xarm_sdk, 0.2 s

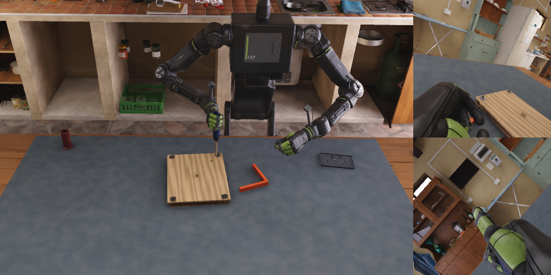R 424 -162 249, 64 77 3, 76 -64 12, 0, tips 65 95 80, 22 45 71, 5 44 73, -11 41 73, -29 45 71. L 459 37 148, -16 -87 -47, -95 27 -17, 0, tips 17 -36 106, 18 -58 108, 6 -43 74, -9 -40 66, -21 -39 59. Base. Camera 1916 -252 1201, -82 0 -57, 0 100 1
right.set_servo_cartesian([424.1, -161.6, 248.6, 75.5, -82.6, 154.4])
right.set_gripper_position(0)
right.move_thumb(64.8, 95.4, 79.9)
right.move_index(22.3, 44.8, 71.2)
right.move_middle(5.0, 43.7, 72.7)
right.move_ring(-11.3, 40.8, 72.7)
right.move_little(-29.0, 44.9, 70.9)
left.set_servo_cartesian([459.4, 37.0, 147.6, -159.4, -60.1, -124.0])
left.set_gripper_position(0)
left.move_thumb(17.2, -36.1, 106.4)
left.move_index(18.4, -57.7, 107.7)
left.move_middle(6.2, -43.1, 74.2)
left.move_ring(-9.5, -40.1, 66.2)
left.move_little(-21.5, -39.5, 59.3)
base.move(0.0, 0.0, 0.0)

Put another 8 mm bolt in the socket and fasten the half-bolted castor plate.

right.set_servo_cartesian([424.3, -161.4, 246.0, 77.3, -82.7, 152.5])
right.move_thumb(64.4, 95.4, 79.3)
right.move_index(22.3, 45.2, 68.1)
right.move_middle(4.9, 44.3, 68.4)
right.move_ring(-11.5, 41.4, 68.2)
right.move_little(-29.0, 44.9, 69.9)
left.set_servo_cartesian([457.6, 31.2, 152.3, -159.6, -59.9, -124.9])
left.move_thumb(17.2, -36.3, 106.3)
left.move_index(18.1, -57.8, 107.7)
left.move_middle(6.1, -43.1, 73.4)
left.move_ring(-9.5, -40.2, 65.8)
left.move_little(-21.4, -39.5, 58.9)
base.move(-0.1, 0.0, 0.0)
